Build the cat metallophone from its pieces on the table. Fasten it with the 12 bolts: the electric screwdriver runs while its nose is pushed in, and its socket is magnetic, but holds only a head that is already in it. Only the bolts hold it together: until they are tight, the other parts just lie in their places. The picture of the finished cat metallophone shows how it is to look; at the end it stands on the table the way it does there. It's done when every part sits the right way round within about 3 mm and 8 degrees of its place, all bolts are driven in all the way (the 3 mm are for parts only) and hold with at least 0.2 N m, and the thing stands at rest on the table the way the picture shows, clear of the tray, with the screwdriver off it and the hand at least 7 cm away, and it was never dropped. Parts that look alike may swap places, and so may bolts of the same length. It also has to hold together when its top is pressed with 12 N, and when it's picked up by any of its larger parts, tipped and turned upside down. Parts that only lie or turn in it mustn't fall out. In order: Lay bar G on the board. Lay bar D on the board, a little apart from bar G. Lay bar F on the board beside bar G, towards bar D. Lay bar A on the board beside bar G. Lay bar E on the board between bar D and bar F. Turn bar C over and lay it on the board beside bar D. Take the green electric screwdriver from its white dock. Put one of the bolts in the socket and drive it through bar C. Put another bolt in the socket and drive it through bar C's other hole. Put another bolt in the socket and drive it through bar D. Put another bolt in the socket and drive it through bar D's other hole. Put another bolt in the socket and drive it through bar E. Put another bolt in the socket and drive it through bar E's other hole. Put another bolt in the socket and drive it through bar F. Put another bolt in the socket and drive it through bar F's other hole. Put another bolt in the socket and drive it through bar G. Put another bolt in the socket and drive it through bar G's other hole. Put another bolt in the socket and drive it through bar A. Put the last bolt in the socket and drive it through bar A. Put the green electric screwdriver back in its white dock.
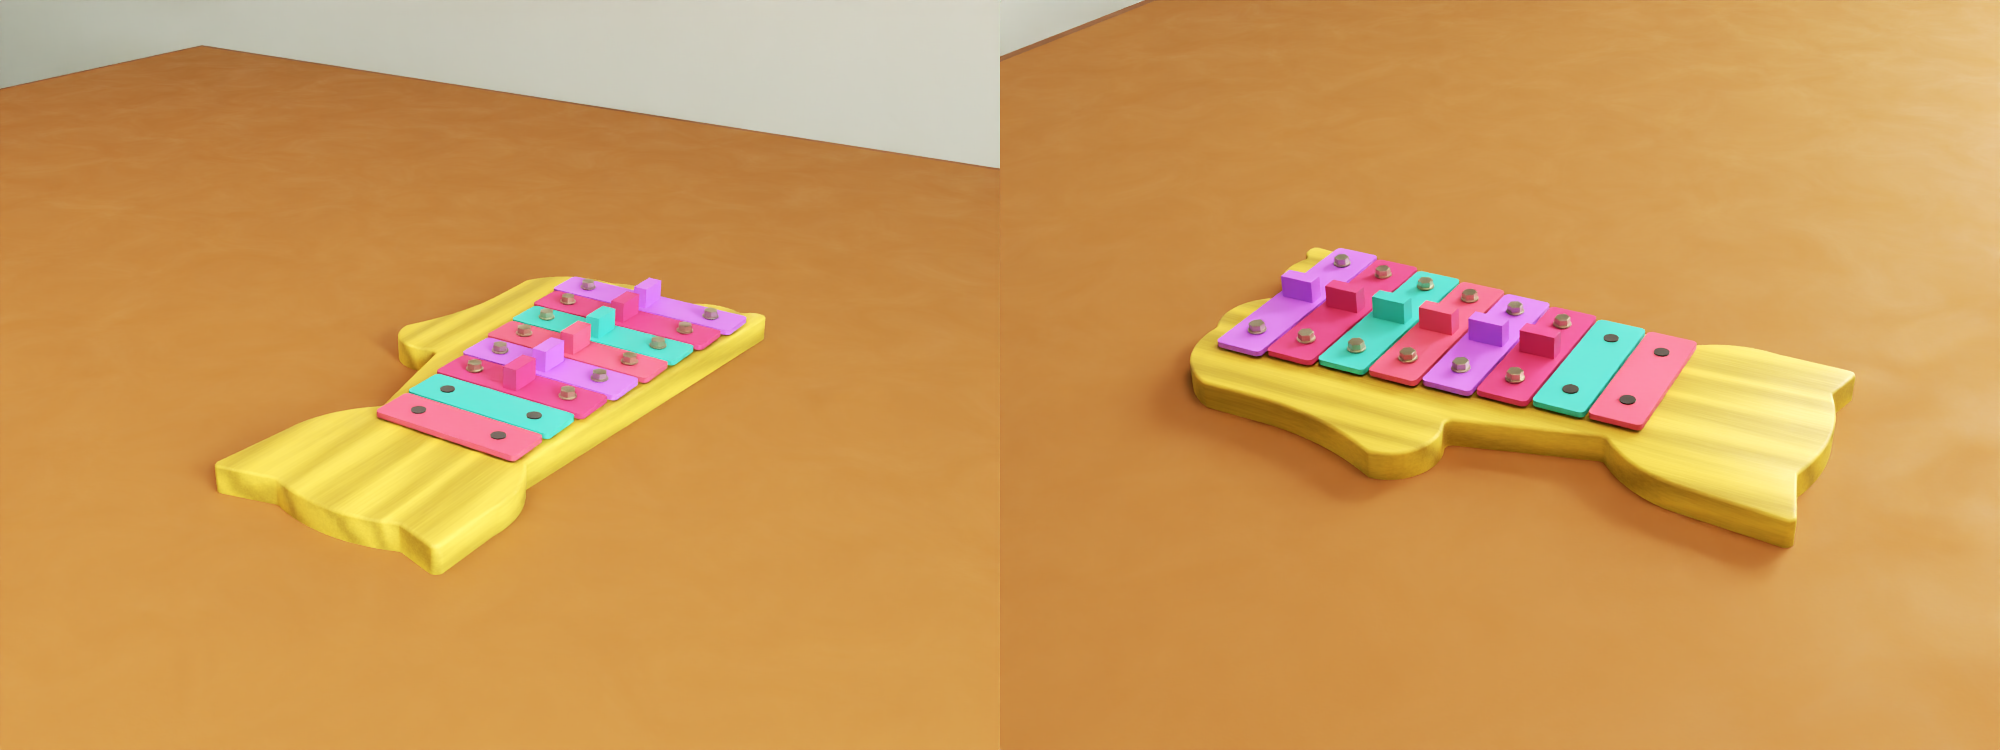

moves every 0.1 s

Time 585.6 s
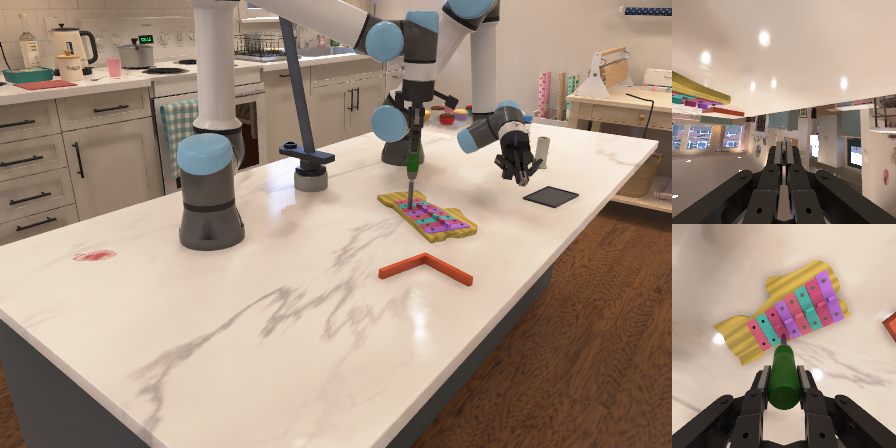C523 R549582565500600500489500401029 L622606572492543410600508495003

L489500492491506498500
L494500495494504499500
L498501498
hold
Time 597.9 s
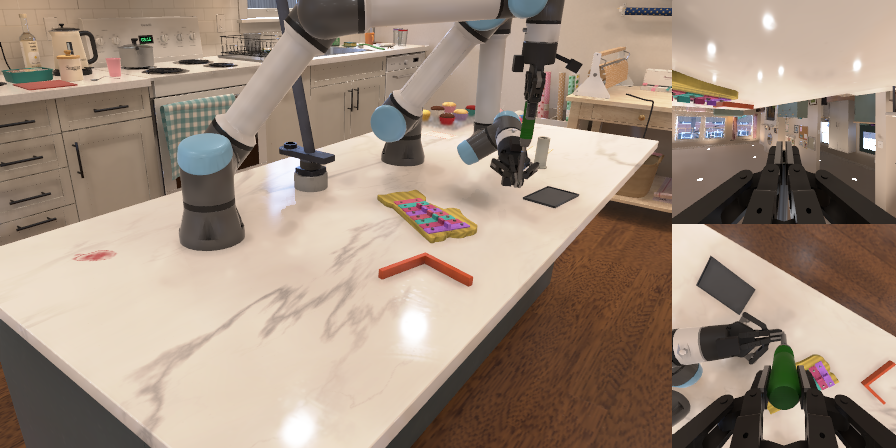C523 R617561566500600500481500402029 L618606569486532406599504487003

hold
hold
hold
hold
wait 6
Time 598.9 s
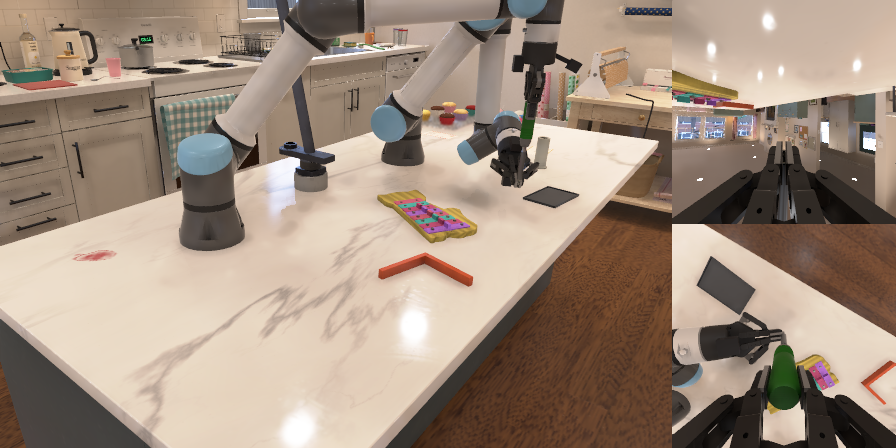C523 R617561566500600500481500402029 L618606569486532406599504487003

hold
hold
hold
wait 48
L500500500500500500514
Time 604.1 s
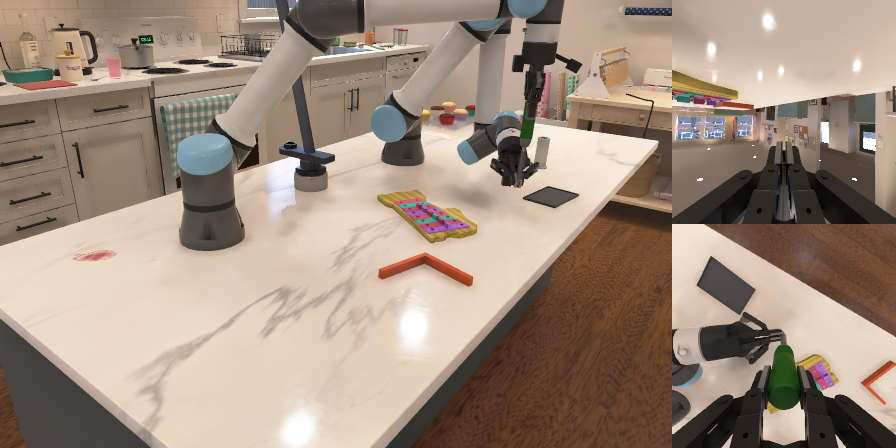C523 R617561566500600500481500402029 L618606569486532406599504487003

L500500500500500500506
hold
hold
hold
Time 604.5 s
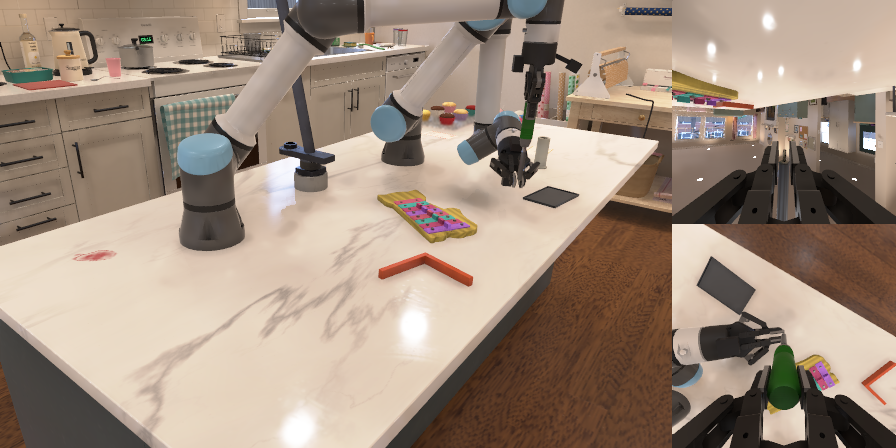C523 R617561566500600500481500402029 L618606569486532406599504487012

hold
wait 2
L501499503
L501497508
R500496500 L503493514500499500503
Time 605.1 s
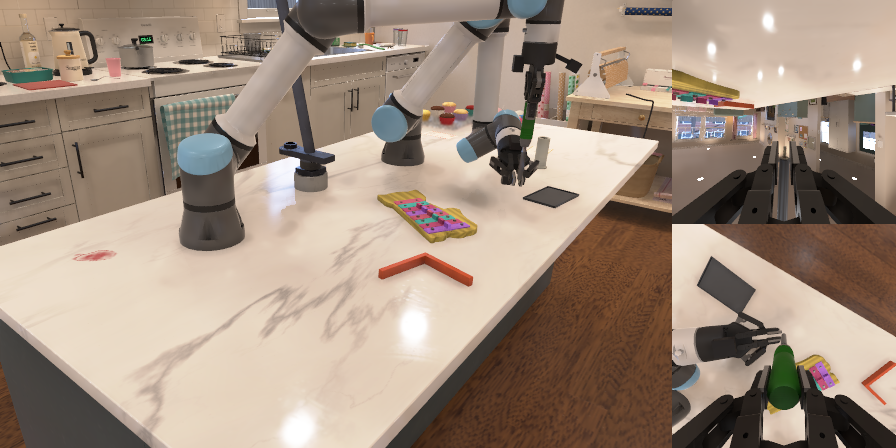C523 R617561566500600500481500402029 L618605571486532406599505487013

R500489500 L507487519501498500500
R492487501 L511479520502497499511
R478491502 L516470516503495499500
R465496503 L519464513504493499510
